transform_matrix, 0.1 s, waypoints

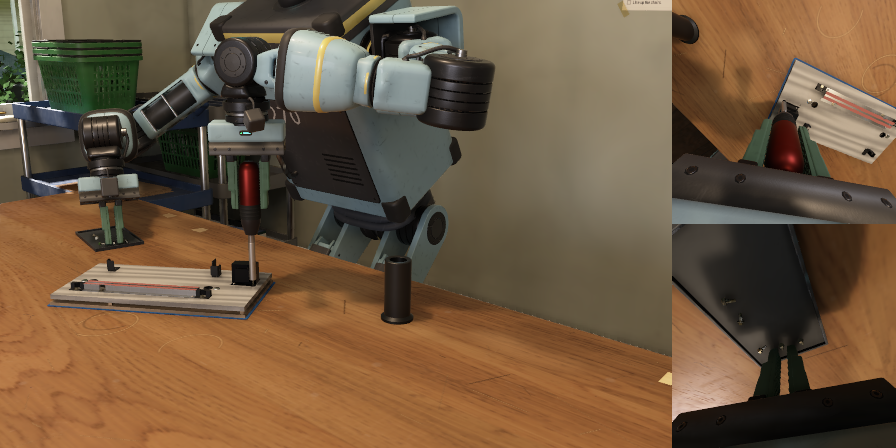R 448 -182 18, 14 31 -94, -91 42 0, 10. L 437 228 158, 0 0 -100, 70 -71 0, 33. Base. Camera 1118 1070 409, -69 -67 -26, -69 72 0
right matrix: -0.395 -0.907 0.143 0.448 -0.852 0.420 0.312 -0.182 -0.343 0.001 -0.939 0.018; gripper: 0.010
left matrix: 0.711 0.704 -0.002 0.437 0.704 -0.711 -0.001 0.228 -0.002 -0.001 -1.000 0.158; gripper: 0.033
base: 0.000 0.000 0.000

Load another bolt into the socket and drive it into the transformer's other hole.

right matrix: -0.392 -0.909 0.139 0.448 -0.855 0.416 0.311 -0.182 -0.341 0.003 -0.940 0.017; gripper: 0.011
left matrix: 0.707 0.707 -0.001 0.437 0.707 -0.707 -0.004 0.227 -0.004 0.002 -1.000 0.157; gripper: 0.023
base: 0.000 -0.001 0.000
